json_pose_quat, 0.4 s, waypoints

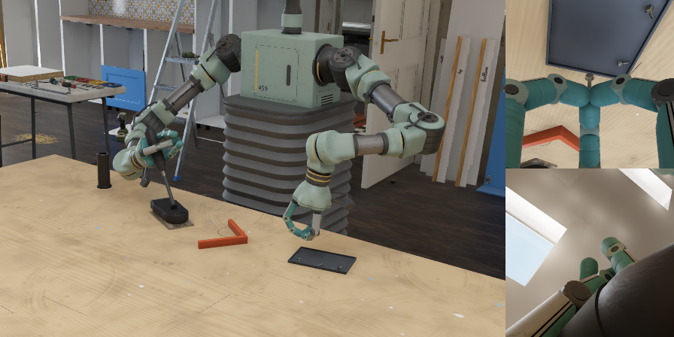R 516 -41 240, 15 86 48, -99 16 1, 24, tips 0 27 135, 14 13 156, -13 7 154. L 459 349 53, 8 -17 -98, 53 84 -11, 0, tips 0 8 131, 7 -4 131, -6 -4 132. Base. Camera 1760 1157 689, -77 -57 -29, -60 80 3
{"right": {"position": [0.516, -0.041, 0.240], "rotation": [0.655, -0.326, 0.390, 0.560], "gripper": 0.024, "thumb": [0.000, 0.027, 0.135], "index": [0.014, 0.013, 0.156], "middle": [-0.013, 0.007, 0.154]}, "left": {"position": [0.459, 0.349, 0.053], "rotation": [0.060, 0.273, 0.957, -0.072], "gripper": 0.000, "thumb": [0.000, 0.008, 0.131], "index": [0.007, -0.004, 0.131], "middle": [-0.006, -0.004, 0.132]}, "base": [0.000, 0.000, 0.000]}

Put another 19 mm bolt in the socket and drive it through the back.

{"right": {"position": [0.515, -0.041, 0.240], "rotation": [0.654, -0.327, 0.393, 0.558], "gripper": 0.027, "thumb": [0.002, 0.035, 0.128], "index": [0.013, 0.009, 0.155], "middle": [-0.013, 0.003, 0.154]}, "left": {"position": [0.468, 0.312, 0.058], "rotation": [0.107, 0.575, 0.804, -0.106], "thumb": [0.000, 0.006, 0.131], "index": [0.006, -0.003, 0.129], "middle": [-0.004, -0.003, 0.129]}}
